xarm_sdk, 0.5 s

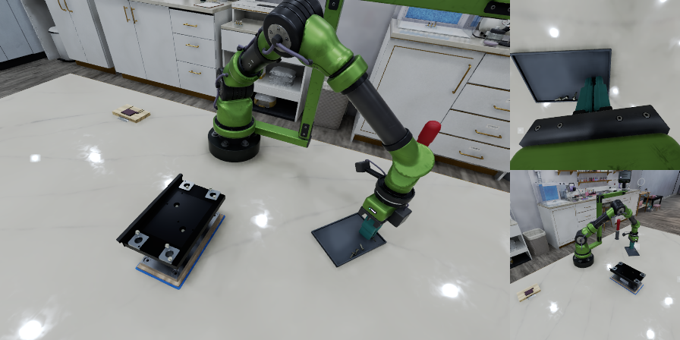R 175 438 15, 0 0 -100, -83 55 0, 7. Camera 607 294 500, -70 -25 -67, -38 92 6
arm.set_servo_cartesian([174.5, 438.1, 15.0, 179.8, 0.0, -123.7])
arm.set_gripper_position(59)

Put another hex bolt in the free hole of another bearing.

arm.set_servo_cartesian([174.1, 438.0, 28.0, 180.1, -0.1, -123.7])
arm.set_gripper_position(0)
